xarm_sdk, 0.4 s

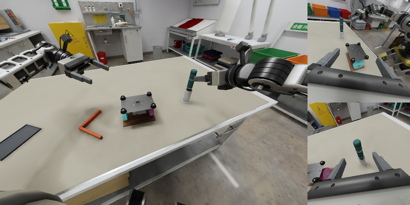R 568 -111 211, 76 43 -49, 49 -87 0, 80. L 463 337 230, 0 -94 -34, -100 0 0, 110. Base. Head 13 42. Camera 122 19 428, 73 17 -67, 22 -98 0
right.set_servo_cartesian([568.4, -111.4, 211.2, 179.8, -60.9, 29.5])
right.set_gripper_position(620)
left.set_servo_cartesian([463.3, 336.7, 230.2, -179.9, -70.2, -89.9])
left.set_gripper_position(850)
base.move(0.0, 0.0, 0.0)
head.move(12.8, 41.7)

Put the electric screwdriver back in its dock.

finish()
